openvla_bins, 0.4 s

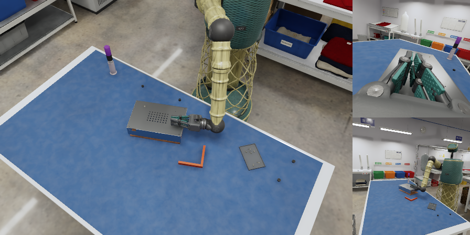R -12 16 1516, -98 -11 14, 17 -74 65, 6. Base. Camera 2132, -1 -59 -81

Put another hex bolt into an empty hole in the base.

128 131 132 128 128 128 7 128 128 128
